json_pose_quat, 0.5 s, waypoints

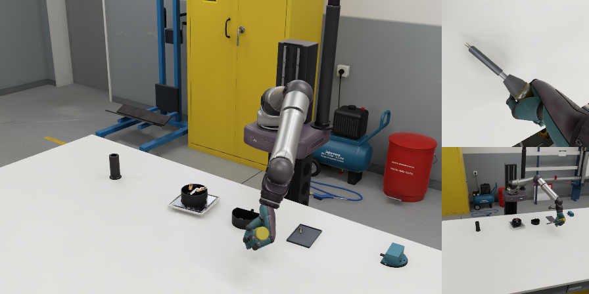R 734 304 86, 72 -48 -50, -11 63 -77, 0, tips 37 65 102, 19 34 73, 5 33 72, -9 28 68, -21 28 68. Base. Camera 1727 956 880, -74 -55 -38, -60 80 1
{"arm": {"position": [0.734, 0.304, 0.086], "rotation": [0.336, -0.213, 0.839, -0.372], "gripper": 0.000, "thumb": [0.037, 0.065, 0.102], "index": [0.019, 0.034, 0.073], "middle": [0.005, 0.033, 0.072], "ring": [-0.009, 0.028, 0.068], "little": [-0.021, 0.028, 0.068]}, "base": [0.000, 0.000, 0.000]}

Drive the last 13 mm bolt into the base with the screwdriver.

{"arm": {"position": [0.802, 0.110, 0.129], "rotation": [0.437, -0.115, 0.798, -0.398], "thumb": [0.033, 0.075, 0.097], "index": [0.021, 0.042, 0.055], "middle": [0.005, 0.045, 0.055], "ring": [-0.011, 0.043, 0.051], "little": [-0.023, 0.041, 0.046]}}
